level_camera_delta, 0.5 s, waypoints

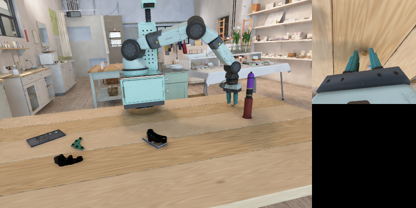R 463 363 1139, 9 99 7, -64 0 77, 32. Camera 392, -2 29 96, 100 6 0

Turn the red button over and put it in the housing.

R500514501501500500500
